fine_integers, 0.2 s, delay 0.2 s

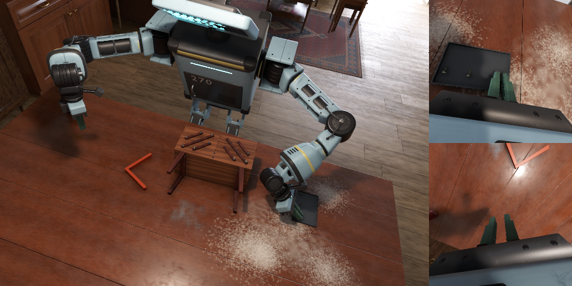R 524 -366 236, 0 0 -100, 67 74 -1, 18. L 467 485 19, 3 70 -71, 100 -4 0, 6. Base. Camera 1159 258 1019, -67 -14 -73, -30 95 9
52423,-36568,23649,-11339,-29287,88,1827,46675,48464,1858,-18099,-17299,-7405,589,0,0,0

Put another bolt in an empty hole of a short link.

52439,-36573,23627,-11334,-29287,87,1827,46497,47988,3824,-18573,-16757,-7224,4,-4,9,0
